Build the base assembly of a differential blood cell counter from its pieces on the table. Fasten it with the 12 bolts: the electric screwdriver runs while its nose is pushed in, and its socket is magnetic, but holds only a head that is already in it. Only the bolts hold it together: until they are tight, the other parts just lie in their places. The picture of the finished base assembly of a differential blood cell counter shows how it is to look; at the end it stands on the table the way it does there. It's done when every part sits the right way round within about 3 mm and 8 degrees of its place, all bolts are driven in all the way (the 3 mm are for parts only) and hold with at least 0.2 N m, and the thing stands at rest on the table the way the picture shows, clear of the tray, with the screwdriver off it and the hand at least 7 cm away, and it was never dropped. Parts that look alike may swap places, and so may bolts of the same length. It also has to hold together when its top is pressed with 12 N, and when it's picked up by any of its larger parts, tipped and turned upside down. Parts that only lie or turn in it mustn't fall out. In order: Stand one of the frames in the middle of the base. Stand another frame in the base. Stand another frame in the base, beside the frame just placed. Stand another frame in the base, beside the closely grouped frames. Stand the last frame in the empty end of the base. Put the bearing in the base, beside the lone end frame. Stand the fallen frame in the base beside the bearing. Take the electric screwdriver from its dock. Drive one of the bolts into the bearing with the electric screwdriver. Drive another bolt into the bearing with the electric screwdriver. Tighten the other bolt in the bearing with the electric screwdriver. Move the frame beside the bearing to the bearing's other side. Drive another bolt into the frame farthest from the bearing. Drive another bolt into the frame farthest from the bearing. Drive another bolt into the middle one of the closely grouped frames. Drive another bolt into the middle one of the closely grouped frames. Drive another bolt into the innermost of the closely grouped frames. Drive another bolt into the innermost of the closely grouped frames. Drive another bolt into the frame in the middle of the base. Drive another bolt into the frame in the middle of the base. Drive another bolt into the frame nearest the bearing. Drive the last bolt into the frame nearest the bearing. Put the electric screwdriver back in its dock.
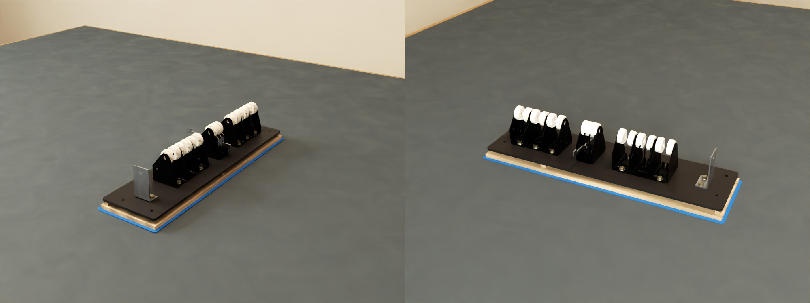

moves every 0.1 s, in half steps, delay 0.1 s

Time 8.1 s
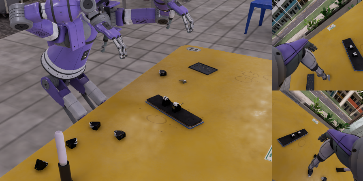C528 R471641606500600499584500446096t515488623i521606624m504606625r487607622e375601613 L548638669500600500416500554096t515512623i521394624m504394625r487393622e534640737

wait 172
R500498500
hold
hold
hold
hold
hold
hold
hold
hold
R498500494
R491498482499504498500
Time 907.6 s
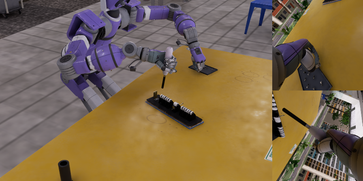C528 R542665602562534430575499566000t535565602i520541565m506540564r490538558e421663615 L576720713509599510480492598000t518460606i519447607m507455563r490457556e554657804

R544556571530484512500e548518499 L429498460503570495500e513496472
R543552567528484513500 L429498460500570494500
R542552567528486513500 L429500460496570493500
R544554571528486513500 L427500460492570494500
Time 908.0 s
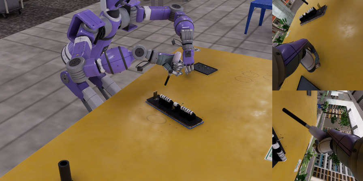C528 R550675614565550443569492572000t535565602i520541565m506540564r490538558e431667615 L564719705516599505523492597000t518460606i519447607m507455563r490457556e557657798

R546556570528484513500e554522508 L429500462488570493500t501497499
R546554570528484513500 L432498463485568492500
R546556570530484512500 L434500464483566492500e507512471
R546554570528486513500 L441502468483558492500
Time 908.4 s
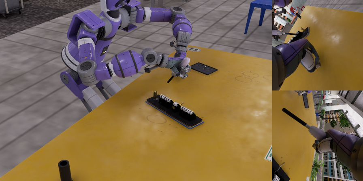C528 R560688629565566462562483577000t535565602i520541565m506540564r490538558e443672618 L549719697520597486565497576000t518460606i519447608m507455563r490457556e558660793

R546554570528486513500 L461510478486540495500
R546554568528486513500 L478518489493522498500
R546554568528484513500
R543554567528484513500 L498504499498502501500
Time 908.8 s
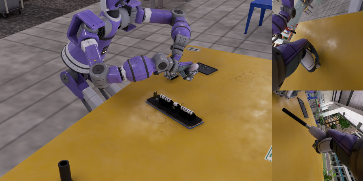C528 R570701646561578486555472578000t535565602i520541565m506540564r490538558e456679624 L544721693519595476579500561000t518460606i519447608m507455563r490457556e558662790

R545554566528486513500 L500500500
R546556568528486513500
R540554564526488511500r500503497
R532554562521488509500
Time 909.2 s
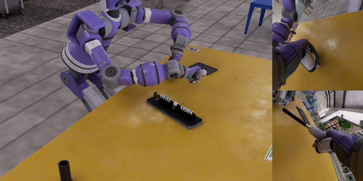C528 R578712659555583505551462577000t535565602i520541565m506540564r490538558e469685633 L544722693518595476579500561000t518460606i519447608m507455563r490457556e558663790

R510542545512494505500m499507495
R492530529505498503500
R487514512
R495504504
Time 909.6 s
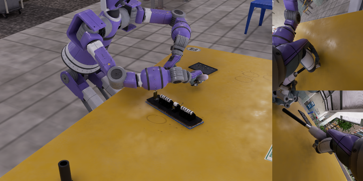C528 R579719666553584511549458576000t535565602i520541565m505540564r490538558e470689637 L544721693518595476579500561000t518460606i519447608m507455563r490457556e558663790

hold
Li501505497
Rr500504498 Lt500497499
hold
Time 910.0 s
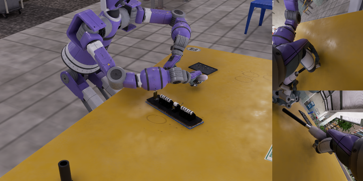C528 R579719666553584511549459576000t535565602i520541565m505540564r490538558e470689637 L544721693518595476579500561000t518460606i520447608m507455563r490457556e558663790

hold
Rm500507494 L500502500i500504497
Rr499503497 L501506502
Ri501506493 L501512502
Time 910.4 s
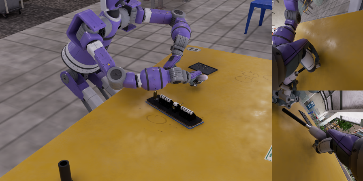C528 R579719666553584511549459576000t535565602i520541565m505540564r490538559e470689637 L544722694518595476579500561000t518460606i519447608m507455563r490457556e558663790

L502514501
L502512499502502499500
hold
Rm501508495
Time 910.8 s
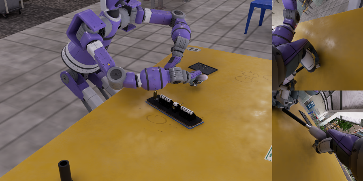C528 R579719666553584511549459576000t535565602i521540564m506540564r490538559e470689637 L544724694518595476580500561000t518460606i519447607m507455563r490457556e558664790

hold
hold
Ri500507494
Rr500503497
hold
Rm499507495
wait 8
Ri501507494
hold
hold
hold
hold
hold
hold
Rm500508495
hold
hold
hold
hold
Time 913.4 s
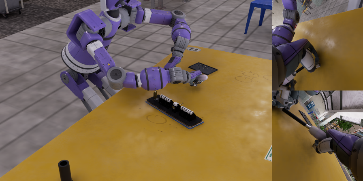C528 R579719666553584511549459576000t535565602i520541565m505540564r490538558e470689637 L544724694518595476580500561000t518460606i519447607m507455563r490457556e558664789

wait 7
R498502501
R496506501
R493510504
R490508509
R491506511
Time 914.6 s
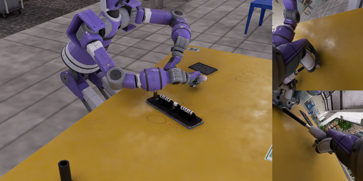C528 R577721667553584511549459576000t535565602i520541565m505540564r490538558e469690637 L544724694518595476580500561000t518460606i519447607m507455563r490457556e558664789

R492502508 L500504500
R494500508 Lt500497499
Rm501507495
R501500502
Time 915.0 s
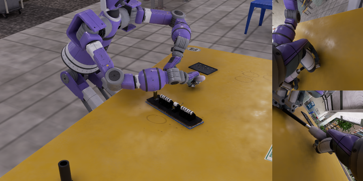C528 R576721669553584511549459576000t535565602i520541565m506540564r490538558e468691637 L544724694518595476580500561000t518460606i519447607m507455563r490457556e558664789

R500502500
R500502500
R498504499
R498502499m499507495
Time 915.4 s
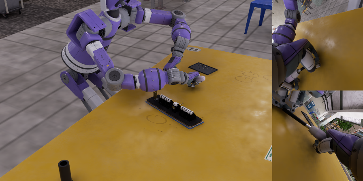C528 R576722669553584512549458576000t535565602i520541565m506540564r490538559e468691637 L544724694518595476580500561000t518460606i519447607m507455563r490457556e558664789

R496500499498500501500
R496498499i501506493
R496498499
R496496501 Lt499497499
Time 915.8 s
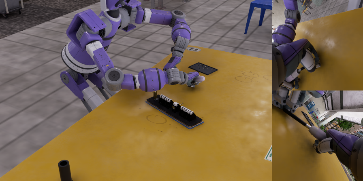C528 R576722669552584511550459576000t535565602i521541565m505540564r490537558e467691637 L544724694518595476580500561000t518460606i519447607m507455563r490457556e558664789

R499496504
Rr500504497
R502500506
R502502506
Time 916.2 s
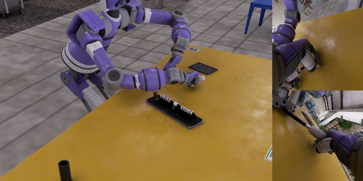C528 R576722669553584511550459577000t535565602i521540564m505540564r490538558e468691637 L544724694518595476580500561000t518460606i519447607m507455563r490457556e558664789

R501504504
R500504500
R498504499
R496502499
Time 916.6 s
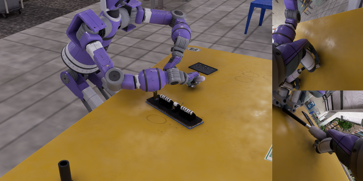C528 R576723669552584511550459576000t535565602i521540564m505540564r490538558e468691637 L544724694518595476580500561000t518460606i519447607m507455563r490457556e558664789

R494500502
R493500504
R492502508
R492504508
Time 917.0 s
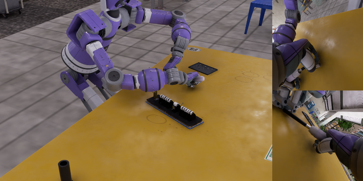C528 R575723670552584511550459576000t535565602i521540564m505540564r490538558e467691637 L544724694518595476580500561000t518460606i519447607m507455563r490457556e558664789

R493504510
R494504510i500507494
R495502512
R497502511
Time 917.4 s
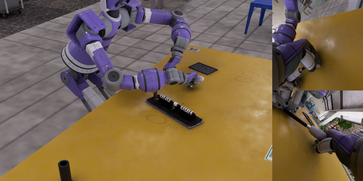C528 R575723671552585511550459576000t535565602i520541565m505540564r490538558e467691637 L544724694518595476580500561000t519460606i519448607m507455563r490457556e558664790

R498504509 L502502499
R497506505 L504504499
R494506502 L504502499t497497499
L504504499
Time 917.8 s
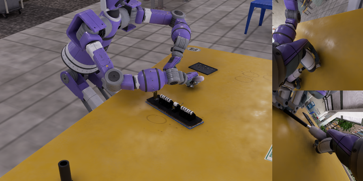C528 R575723671552585512550459576000t535565602i520541565m505540564r490538558e467691637 L544724694518596476580500561000t519459606i519448606m507455563r490457556e558664790

R492504500
R492502502 L504502499i501504498
R493500504 L504504499
R493498506i501506493r499504497
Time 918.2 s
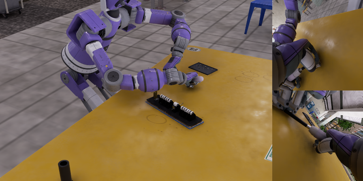C528 R574723670552585512550459576000t535565602i520541565m505540564r490538558e466691636 L544724694518596476580500561000t519459606i519447607m507455563r490457556e558664790

R496498507
R496498509
hold
R498502509 Lt499498499i500502500r500500501
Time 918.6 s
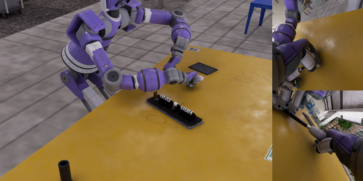C528 R574722671552584511550459576000t535565602i520541565m505540564r490538558e466691636 L543724694518596476580500560000t519459606i520448606m507455563r490457556e558664790

R500504506 Lm500500501
R501504504 Lm500500502r500500502
R501504498 L503500497
R503502495 L505502496
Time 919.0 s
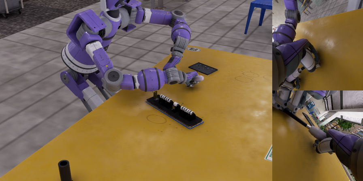C528 R575723671552585512550459576000t535565602i520541565m505540564r490538558e467691637 L543724694518596476580500561000t519459605i520448606m507455565r490457557e558664790

R504498493
R504496493
hold
hold
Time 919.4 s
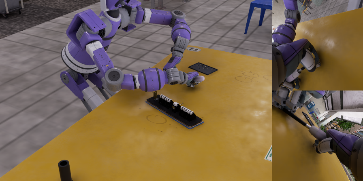C528 R575722670552584511550459576000t535565602i520541565m505540564r490538558e467691637 L544724694518595476580500560000t519459605i519448606m507455565r490457558e558664789

hold
hold
Rm501507495r500504497
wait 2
Rm500507495 Li500501500
Lt500499500i500501500
Lt500501500i500499500
Rm499507495 Lt500502500i500498500
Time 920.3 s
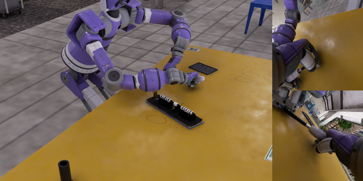C528 R575722669553584511550459576000t535565602i520541565m506540564r490538558e467691637 L544724694518595476580500560000t518459605i519448606m507455565r490457558e558664789

Lt500503500i500497500
Lt500504500i500496500
Lt500505501i499496501
Li499496501
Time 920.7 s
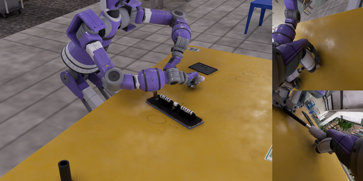C528 R576722669553584511550459576000t535565602i520541565m505540564r490538558e467691637 L544724694518595476580500561000t519462605i520445605m507455565r490457558e558664789

Lt500503501
Lt500503501i499497502
hold
hold
hold
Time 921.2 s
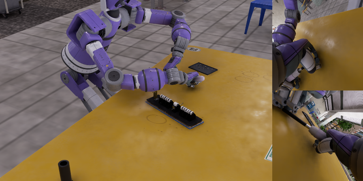C528 R575722669553584511549459577000t535565602i520541565m505540564r490538559e467691637 L544724694518595476580500561001t518465605i519443606m507455565r490457558e558664789

Rr500503497 Li500498501
hold
Lt500500501
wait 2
R503496497
R509492489 Li500499501
R519486480
R529482469 Lt500499500i500500501
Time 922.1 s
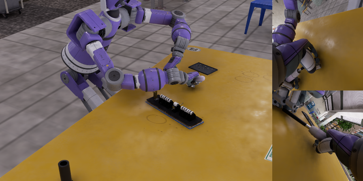C528 R577722668553584511549459577000t535565602i520541565m505540564r490538559e469690637 L544724694518595476580500561001t518464606i519442606m507455565r490457558e558664789

R535478463
R537476461
R534476464
R525480470r499503496
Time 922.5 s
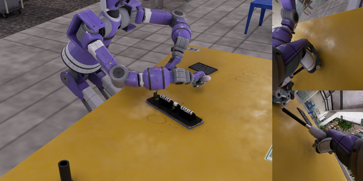C528 R585717660553584511549459577000t535565602i520541565m505540564r490538559e477685640 L544724694518595476580500561000t518464606i519443606m507455565r490457558e558664789

R517488479
hold
R503498497m501507495 Li500500501
hold
